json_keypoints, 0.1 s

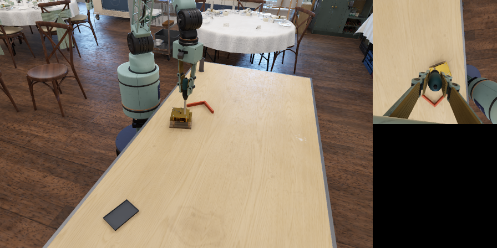R 285 -538 259, -2 2 -100, -78 63 3, 35. Base. Camera 167 -1660 867, 9 80 -59, 100 -9 2
{"arm": {"points": [287.1, -540.5, 378.7, 306.0, -555.6, 258.0, 263.2, -520.9, 259.5]}, "base": [0.0, 0.0, 0.000]}

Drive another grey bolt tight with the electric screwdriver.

{"arm": {"points": [288.2, -542.3, 376.2, 295.0, -548.2, 256.1, 279.1, -535.3, 256.4]}, "base": [0.1, 0.1, 0.000]}
